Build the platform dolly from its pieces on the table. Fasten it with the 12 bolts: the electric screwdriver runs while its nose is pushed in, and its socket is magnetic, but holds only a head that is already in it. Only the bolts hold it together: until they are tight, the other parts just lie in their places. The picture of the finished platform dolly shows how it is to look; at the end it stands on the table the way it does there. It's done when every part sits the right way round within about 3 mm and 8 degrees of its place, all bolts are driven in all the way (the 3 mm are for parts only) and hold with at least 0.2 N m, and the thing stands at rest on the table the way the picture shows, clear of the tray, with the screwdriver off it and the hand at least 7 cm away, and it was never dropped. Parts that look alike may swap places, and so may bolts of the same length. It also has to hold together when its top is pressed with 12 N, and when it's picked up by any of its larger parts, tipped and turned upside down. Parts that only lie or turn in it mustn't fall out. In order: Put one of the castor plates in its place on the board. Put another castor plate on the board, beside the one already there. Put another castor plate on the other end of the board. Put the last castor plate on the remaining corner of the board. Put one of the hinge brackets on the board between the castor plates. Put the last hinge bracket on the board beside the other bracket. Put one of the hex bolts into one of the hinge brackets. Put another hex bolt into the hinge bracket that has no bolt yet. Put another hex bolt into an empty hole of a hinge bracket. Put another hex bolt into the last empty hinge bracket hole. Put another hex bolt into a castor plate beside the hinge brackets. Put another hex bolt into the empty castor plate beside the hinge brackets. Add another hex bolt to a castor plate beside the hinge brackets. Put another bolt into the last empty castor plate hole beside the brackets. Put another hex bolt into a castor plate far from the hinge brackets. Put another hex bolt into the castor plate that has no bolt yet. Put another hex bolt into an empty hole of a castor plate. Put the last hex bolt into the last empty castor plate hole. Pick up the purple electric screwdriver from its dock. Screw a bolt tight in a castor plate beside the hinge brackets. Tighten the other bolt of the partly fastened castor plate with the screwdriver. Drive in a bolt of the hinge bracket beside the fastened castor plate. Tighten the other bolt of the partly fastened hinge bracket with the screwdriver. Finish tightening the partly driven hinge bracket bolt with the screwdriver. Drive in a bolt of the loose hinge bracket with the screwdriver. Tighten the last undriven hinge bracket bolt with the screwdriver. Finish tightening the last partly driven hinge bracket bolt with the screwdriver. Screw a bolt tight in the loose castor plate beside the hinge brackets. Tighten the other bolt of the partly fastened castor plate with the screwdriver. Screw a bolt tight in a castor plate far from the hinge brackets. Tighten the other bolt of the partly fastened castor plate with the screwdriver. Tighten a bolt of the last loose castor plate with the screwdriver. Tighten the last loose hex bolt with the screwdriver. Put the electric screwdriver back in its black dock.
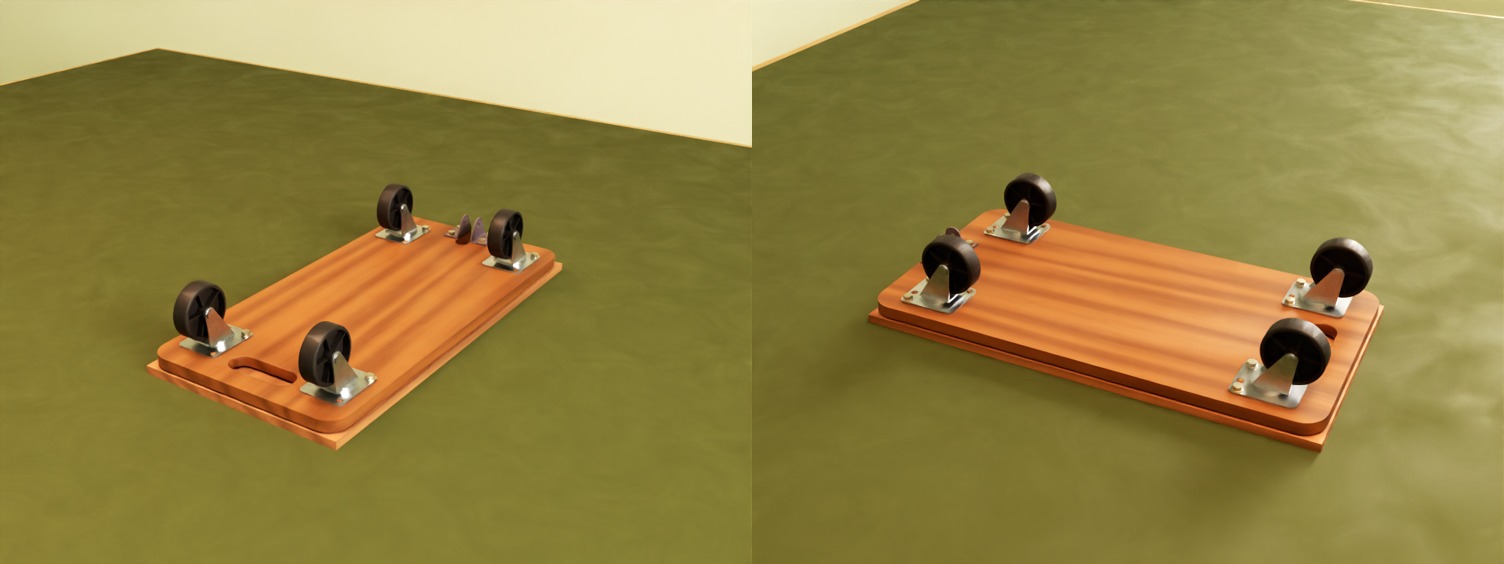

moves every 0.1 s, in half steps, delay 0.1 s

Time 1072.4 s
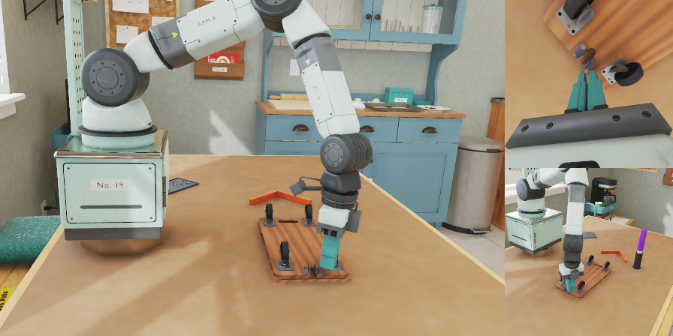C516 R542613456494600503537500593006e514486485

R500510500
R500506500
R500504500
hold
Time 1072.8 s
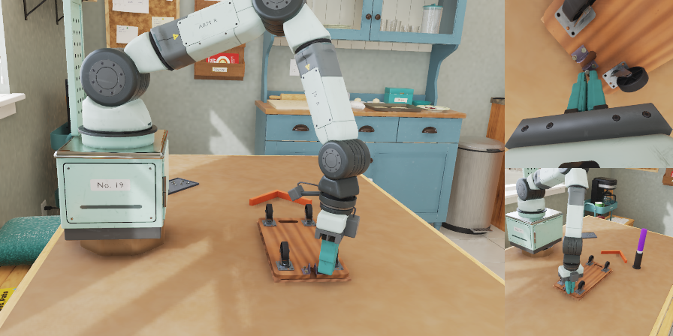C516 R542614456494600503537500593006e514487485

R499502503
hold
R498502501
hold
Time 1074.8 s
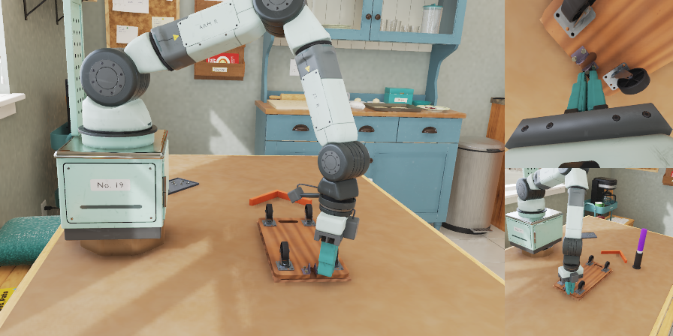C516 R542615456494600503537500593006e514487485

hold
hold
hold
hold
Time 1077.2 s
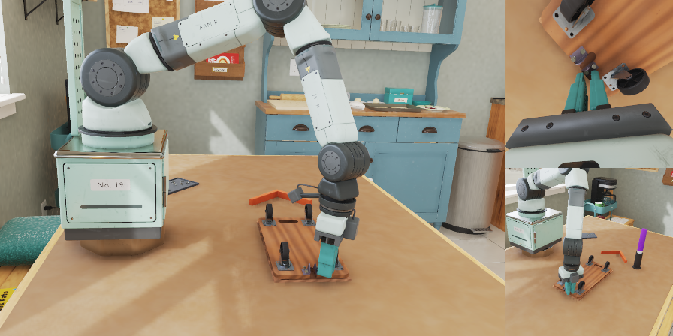C516 R542616456494600503537500593011e514488485

hold
hold
hold
hold
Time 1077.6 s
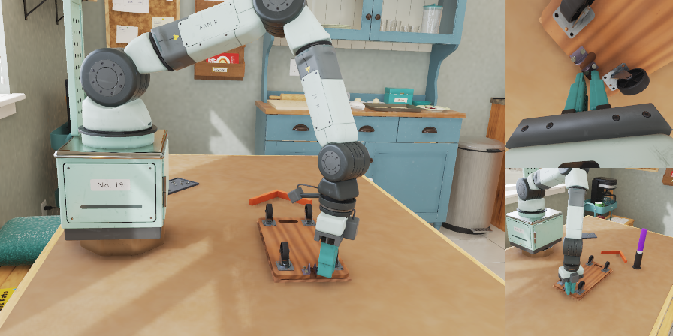C516 R542616456494600503537500593011e514488485

hold
hold
hold
hold
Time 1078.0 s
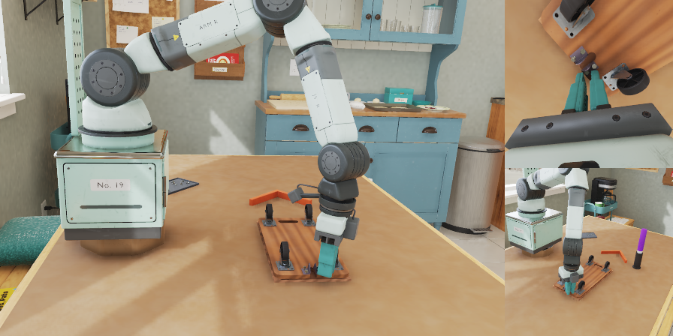C516 R542616456494600503537500593011e514488485

hold
hold
hold
hold
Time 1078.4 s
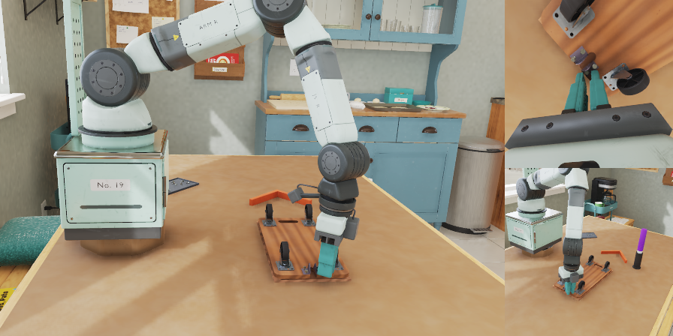C516 R542616456494600503537500593011e514488485

hold
hold
hold
hold
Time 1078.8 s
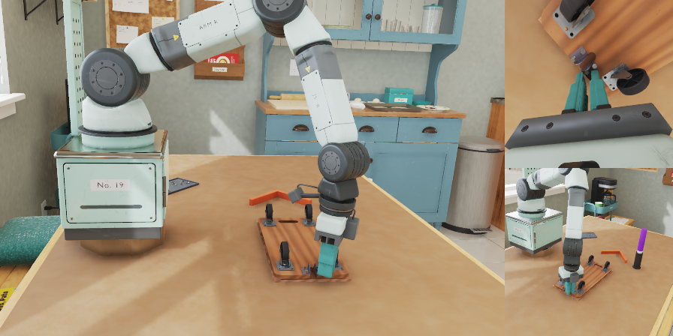C516 R542616456494600503537500593011e514488485

hold
hold
hold
hold
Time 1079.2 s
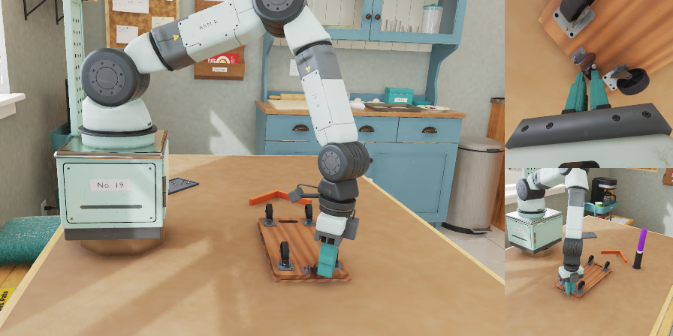C516 R542616456494600503537500593011e514488485

hold
hold
hold
hold
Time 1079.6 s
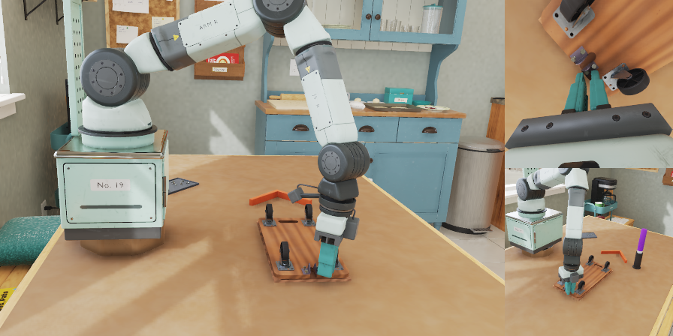C516 R542616456494600503537500593011e514488485

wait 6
R500498500
R502492499
R504484498
R506470499
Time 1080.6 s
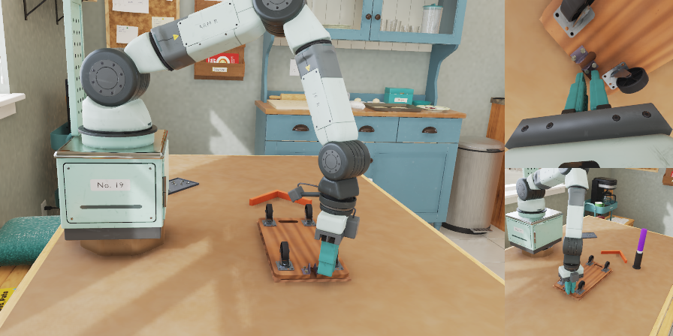C516 R542614456494600503538500593011e514486485

R510454506502496499500
R514446529505484497500
R517446554508472498500
R520454579510460497500
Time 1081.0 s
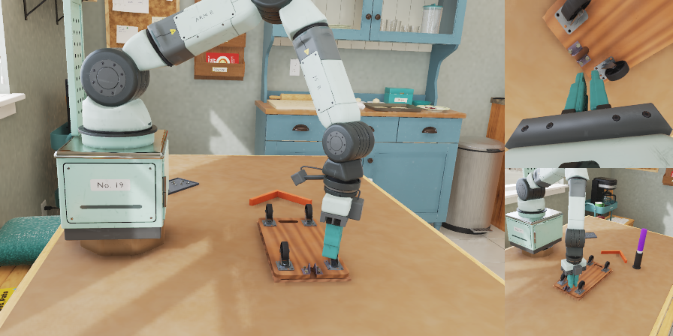C516 R545602464495600506524495597011e510479488

R521464594513454496500
R521472599513452496500
R519476600514452498500e490484525
R513478605516450497500
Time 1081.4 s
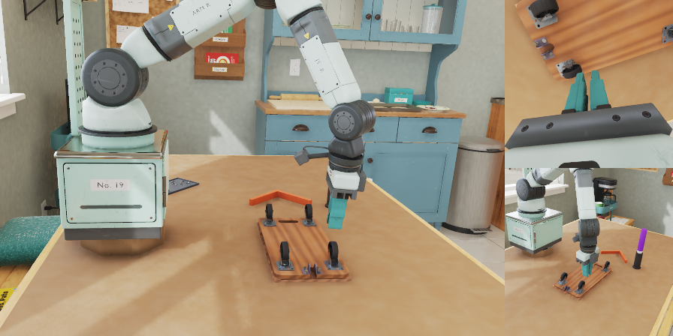C516 R549597482494599513493487599011e507473493

R504482605515450495500
R495486605515450495500
R489488607516450497500
R484490605518450496500e496496520
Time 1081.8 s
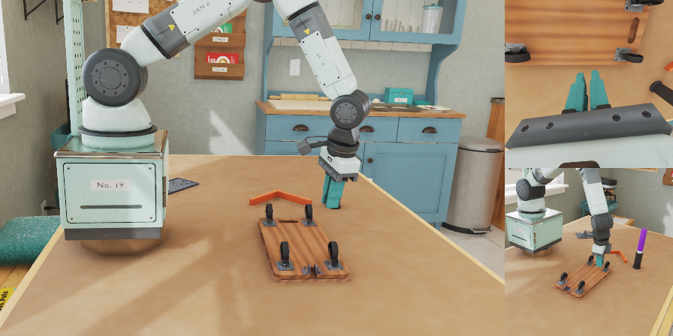C516 R548594504491597521458477588011e505471497

R479492608518450496500
R472494607518450496500
R468494604516452497500
R464496604516452497500
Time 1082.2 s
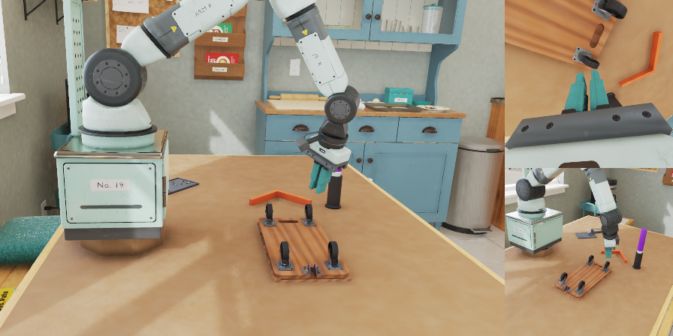C516 R543592527485594529429469563011e504471501

R460496606518450496500
R461496599519452498500
R460496597519452498500
R456500592519452498500
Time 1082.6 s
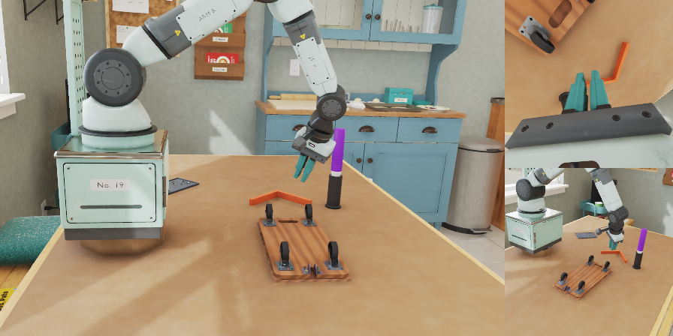C516 R534591549475591534411465529011e505473506

R448502590519452498500
R441502589520454499500
R436500584520454499500e505518529
R429498583521454499500
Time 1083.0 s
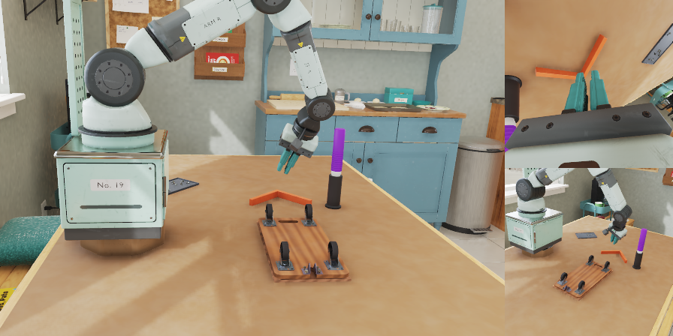C516 R522592567464586536407464491011e507477511

R426498578521454499500
R423500575522454500500
R424502572521454501500
R420506569521454503500
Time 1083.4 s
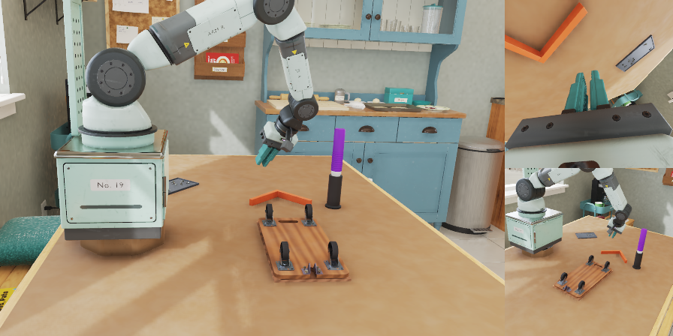C516 R506592583452581534416469455011e508482517

R417510567521456503500
R408512562523456502500e501536544
R405510557523456502500
R406510550522458505500
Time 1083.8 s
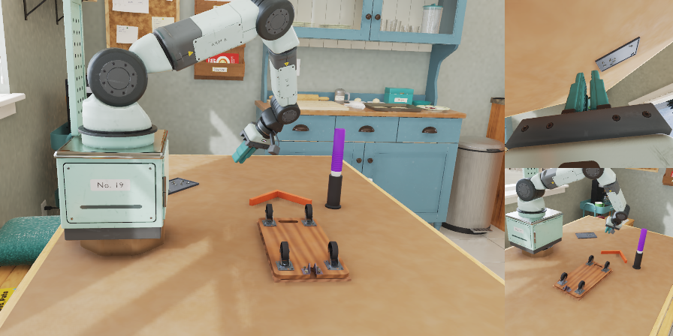C516 R485594598438574528439478423011e508490526

R405514548522458505500
R406520545523458507500
R409526542523460507500
R410534534521462507500
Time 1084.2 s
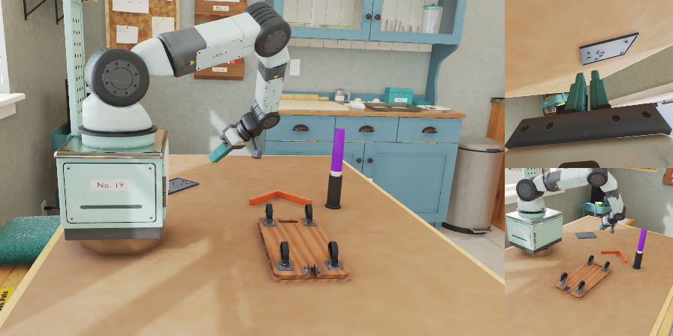C516 R465599607428566519467491406011e507501536

R415538526520464506500
R428540517516472506500
R445538511512480506500
R473524504e491524518
